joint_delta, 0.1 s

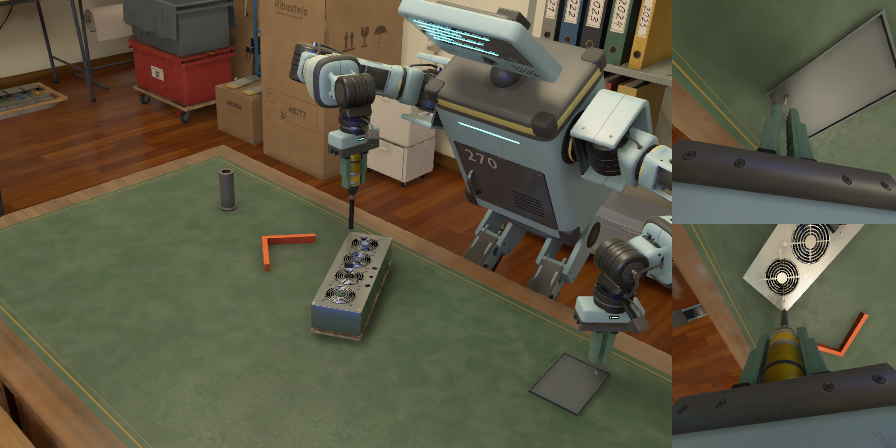R joints 139 38 -92 109 -74 92 -14, 471 -149 207, 1 3 -100, 100 -9 0, 32. L joints 87 84 -62 112 84 -85 -106, 419 464 40, 0 0 -100, 72 -69 0, 8. Torso joints 332. Base. Camera 1552 898 918, -61 -63 -48, -72 69 2

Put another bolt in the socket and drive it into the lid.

R500500500500501500500468 L500500500500500500500510 B500500500
